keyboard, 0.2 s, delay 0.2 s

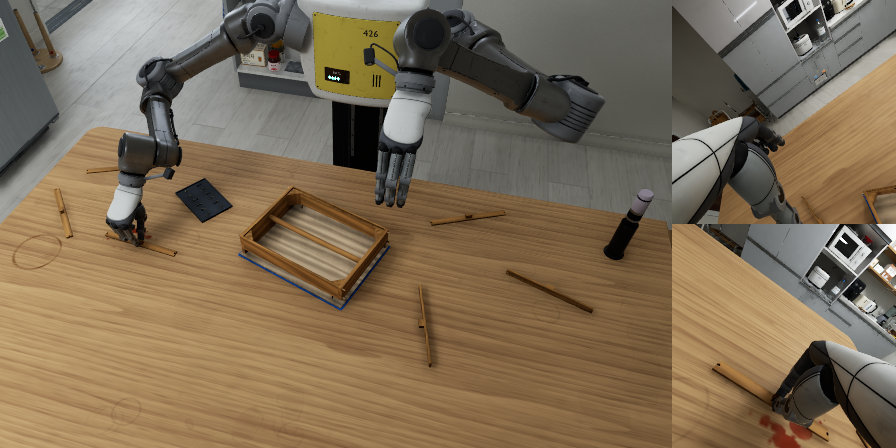R -513 1035 919, 0 100 -1, -38 -1 -93, 0, tips 17 41 134, 18 58 136, 7 48 68, -11 46 60. L 93 636 714, 0 100 0, 26 0 97, 104, tips 9 10 133, 25 -112 135, 7 -113 135, -11 -113 131. Base. Camera 1816, -1 73 68, 100 1 0

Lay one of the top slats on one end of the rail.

R> d3 r17 q1
